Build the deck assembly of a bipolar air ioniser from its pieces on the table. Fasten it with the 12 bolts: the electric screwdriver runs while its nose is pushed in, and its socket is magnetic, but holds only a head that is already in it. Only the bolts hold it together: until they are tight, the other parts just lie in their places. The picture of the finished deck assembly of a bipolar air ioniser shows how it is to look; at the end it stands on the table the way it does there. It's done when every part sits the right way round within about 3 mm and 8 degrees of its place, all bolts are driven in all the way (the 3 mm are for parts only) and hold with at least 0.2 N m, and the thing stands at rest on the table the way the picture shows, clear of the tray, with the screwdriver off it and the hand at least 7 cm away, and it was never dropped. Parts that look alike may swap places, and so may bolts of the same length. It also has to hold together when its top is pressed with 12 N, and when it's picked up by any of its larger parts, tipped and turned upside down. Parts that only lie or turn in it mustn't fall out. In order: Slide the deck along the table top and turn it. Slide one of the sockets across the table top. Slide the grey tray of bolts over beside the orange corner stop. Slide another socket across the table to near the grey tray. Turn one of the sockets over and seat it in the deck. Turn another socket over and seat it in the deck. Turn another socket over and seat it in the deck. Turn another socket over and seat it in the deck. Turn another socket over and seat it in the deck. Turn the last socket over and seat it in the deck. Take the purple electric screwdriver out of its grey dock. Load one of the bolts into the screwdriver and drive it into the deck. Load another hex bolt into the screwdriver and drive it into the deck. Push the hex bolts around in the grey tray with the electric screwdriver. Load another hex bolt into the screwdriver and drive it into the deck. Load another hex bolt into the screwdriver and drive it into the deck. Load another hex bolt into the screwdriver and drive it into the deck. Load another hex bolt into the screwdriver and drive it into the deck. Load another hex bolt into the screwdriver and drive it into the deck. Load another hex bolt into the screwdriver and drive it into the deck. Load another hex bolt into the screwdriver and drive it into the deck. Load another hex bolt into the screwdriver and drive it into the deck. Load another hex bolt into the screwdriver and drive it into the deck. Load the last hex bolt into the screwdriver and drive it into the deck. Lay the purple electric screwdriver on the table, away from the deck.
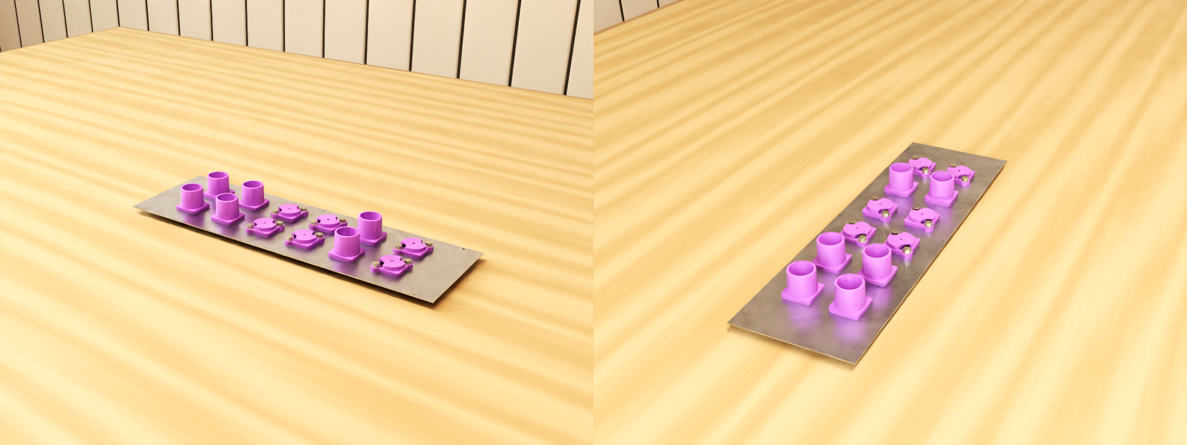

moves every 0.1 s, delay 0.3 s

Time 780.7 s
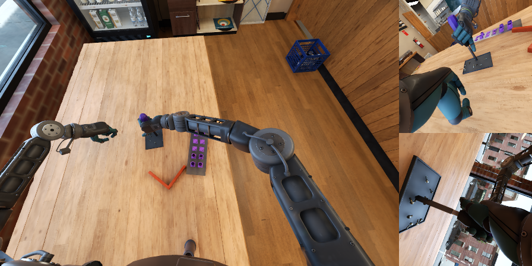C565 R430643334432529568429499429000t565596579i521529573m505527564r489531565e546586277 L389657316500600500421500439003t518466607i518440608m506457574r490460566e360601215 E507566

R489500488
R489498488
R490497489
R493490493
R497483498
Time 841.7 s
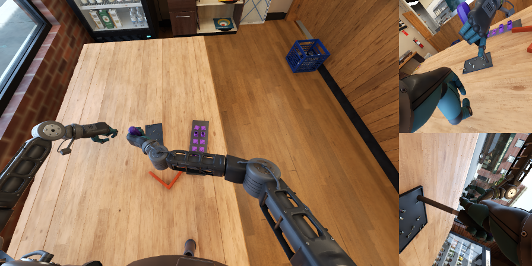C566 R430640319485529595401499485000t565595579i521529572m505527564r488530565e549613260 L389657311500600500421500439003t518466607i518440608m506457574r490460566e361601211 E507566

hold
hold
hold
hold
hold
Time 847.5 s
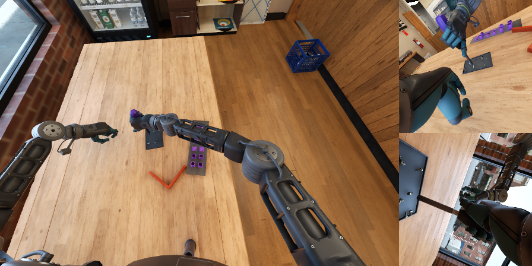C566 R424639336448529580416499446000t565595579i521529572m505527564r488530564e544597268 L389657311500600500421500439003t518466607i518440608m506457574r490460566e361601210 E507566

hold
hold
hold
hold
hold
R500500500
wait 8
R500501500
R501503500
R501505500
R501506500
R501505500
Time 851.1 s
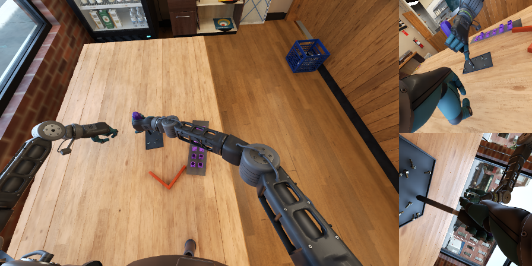C566 R424643336448529580416500446000t565595579i521529572m505527564r488530564e542600267 L389657312500600500421500439003t518466607i518440608m506457574r490460566e361601210 E507566

hold
hold
hold
hold
R499500503
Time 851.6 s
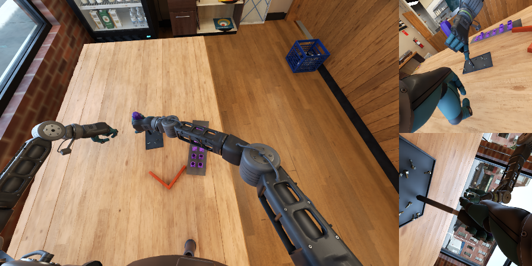C566 R424643336448529580416500446000t565595579i521529572m505527564r488530564e542600267 L389657312500600500421500439003t518466607i518440608m506457574r490460566e361601210 E507566

R495500508
R492499511
R491499511
R493498510
R495495509
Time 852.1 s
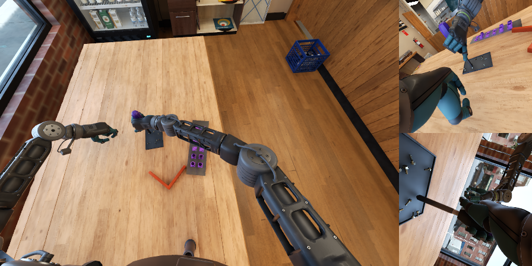C566 R423643338448529580416500446000t565595579i521529572m505527564r488530564e538599266 L389657312500600500421500439003t518466607i518440608m506457574r490460566e361601210 E507566

R496490507
R498486503
R500486500
hold
R500498500
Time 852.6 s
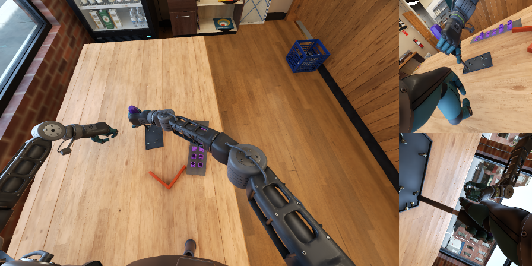C566 R420639342448529580416499446000t565595579i521529572m505527564r488530564e532596266 L388657312500600500421500439003t518466607i518440608m506457574r490460566e361601210 E507566

hold
hold
hold
hold
hold
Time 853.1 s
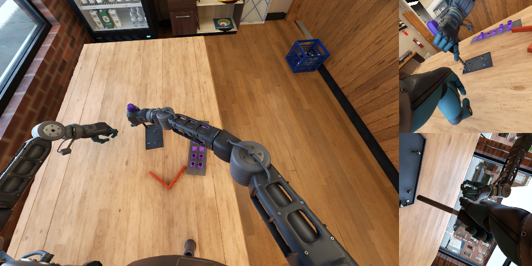C566 R420638342448529580416500446000t565595579i521529572m505527564r488530564e534594267 L389657312500600500421500439003t518466607i518440608m506457574r490460566e361601210 E507566

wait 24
R504499495
R511499488
R514501485
R512504487
R505503492
R501501498
Rr500502494
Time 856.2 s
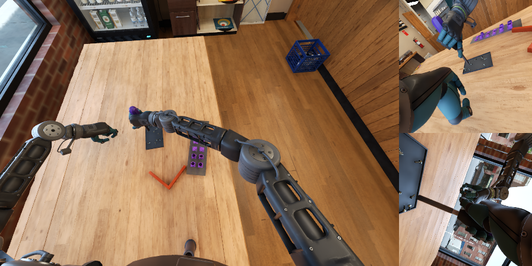C566 R425638337448529580416500446000t565595579i521529572m505527564r488530564e544596269 L389658312500600500421500439003t518466607i518440608m506457574r490460566e361601210 E507566

hold
hold
hold
hold
hold
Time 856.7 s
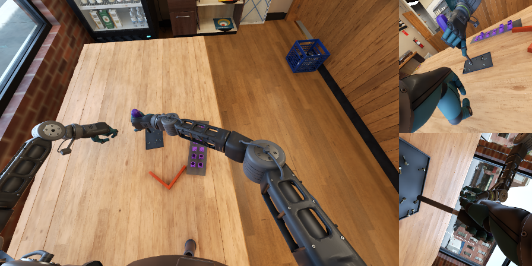C566 R425639336448529580416500446000t565595579i521529572m505527564r488530564e545597268 L389657312500600500421500439003t518466607i518440608m506457574r490460566e361601210 E507566

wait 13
R500500500
R502502502
R504505505
R505506506
R504505505
R502503503
hold
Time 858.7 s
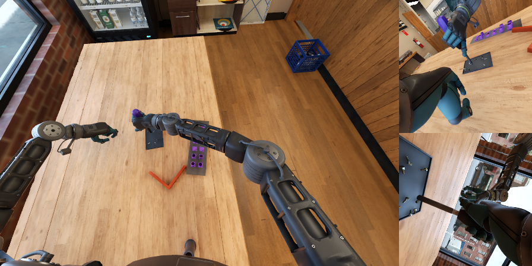C566 R426640337448529580416500446000t565595579i521529572m505527564r488530564e544598268 L389657312500600500421500439003t518466607i518440608m506457574r490460566e361601210 E507566

hold
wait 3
R500500500
R500501500
R500502500
R499502500
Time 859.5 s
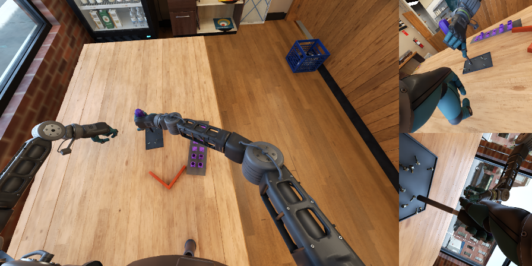C566 R427642338448529580416500446000t565595579i521529572m505527564r488530564e544598268 L389657312500600500421500439003t518466607i518440608m506457574r490460566e361601210 E507566

hold
R499501500
R500502500
R500499500
R501499500
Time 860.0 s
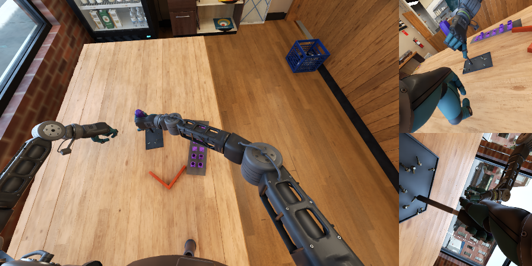C566 R427643338448529580416500446000t565595579i521529572m505527564r488530564e543599267 L389657312500600500421500439003t518466607i518440608m506457574r490460566e361601210 E507566

hold
hold
hold
hold
hold
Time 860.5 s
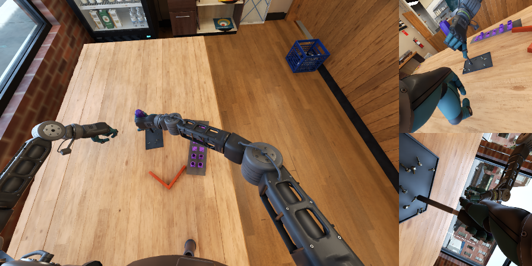C566 R427643338448529580416500446000t565595579i521529572m505527564r488530564e544599267 L389657312500600500421500439003t518466607i518440608m506457574r490460566e361601211 E507566

R500499499
R498499494
R496499489
R495500486
R496499487
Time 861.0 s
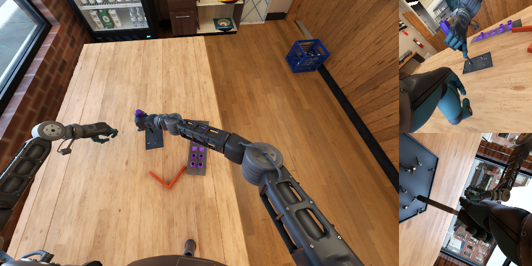C566 R427642337448529580416500446000t565595579i521529572m505527564r488530564e544599267 L389657312500600500421500439003t518466607i518440608m506457574r490460566e361601210 E507566

R496497489
R497495490
R498489494
R500484498
R501488501
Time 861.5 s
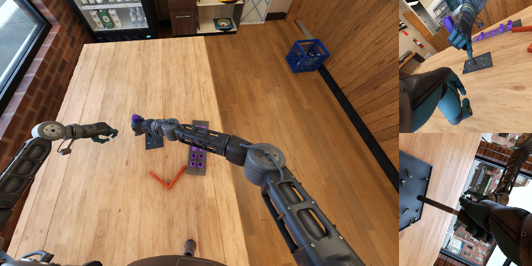C566 R425641331448529580416500446000t565595579i521529572m505527564r488530564e547600267 L389657312500600500421500439003t518466607i518440608m506457574r490460566e361601211 E507566

hold
R500499500
hold
hold
hold
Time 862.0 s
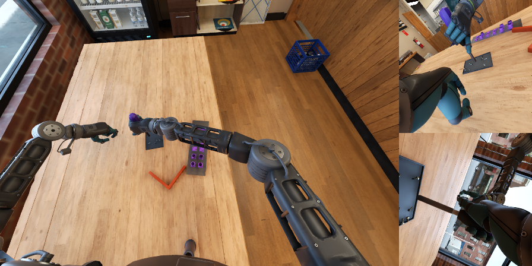C566 R427639336448529580416500446000t565595579i521529572m505527564r488530564e550598275 L391659317500600500421500439003t518466607i518440608m506457574r490460566e363603216 E507566

hold
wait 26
R500499505
R502499513
R503501516
R503505513
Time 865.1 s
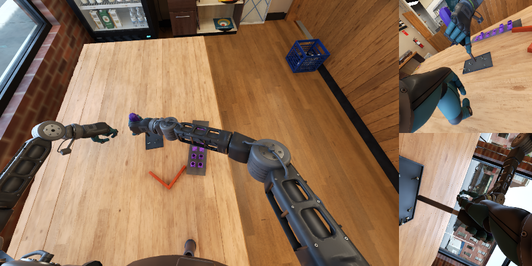C566 R425637330448529580416500446000t565595579i521529572m505527564r488530564e548596269 L389657312500600500421500439003t518466607i518440608m506457574r490460566e361601210 E507566

R501506507
hold
hold
hold
hold
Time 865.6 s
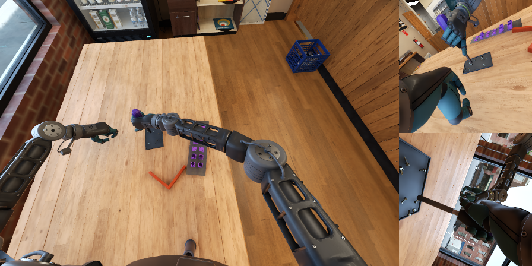C566 R428641342448529580416500445000t565595579i521529572m505527564r488530564e547599274 L391659317500600500421500439003t518466607i518440608m506457574r490460566e363603216 E507566

hold
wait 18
R501501502
R502503505
R503505506
R503505506
